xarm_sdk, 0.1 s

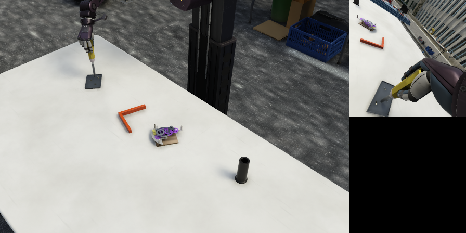R 497 -180 180, 2 12 -99, 68 72 10, 21, tips 12 13 104, 20 45 105, 4 47 105, -8 36 47, -18 35 42. Base. Camera 1091 1340 1164, -44 -61 -66, -81 58 1
arm.set_servo_cartesian([497.1, -179.9, 179.6, 174.2, -3.6, 137.1])
arm.set_gripper_position(221)
arm.move_thumb(11.7, 12.5, 104.2)
arm.move_index(20.1, 44.9, 105.3)
arm.move_middle(4.5, 47.3, 105.2)
arm.move_ring(-8.3, 36.1, 47.3)
arm.move_little(-18.1, 35.1, 42.4)
base.move(0.0, 0.0, 0.0)

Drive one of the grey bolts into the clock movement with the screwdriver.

arm.set_servo_cartesian([495.9, -179.8, 178.0, 174.4, -3.8, 137.2])
arm.set_gripper_position(68)
arm.move_thumb(11.4, 24.6, 102.3)
arm.move_index(19.2, 41.2, 104.0)
arm.move_middle(4.8, 38.8, 101.0)
arm.move_ring(-8.4, 36.1, 47.1)
arm.move_little(-17.7, 34.4, 43.2)
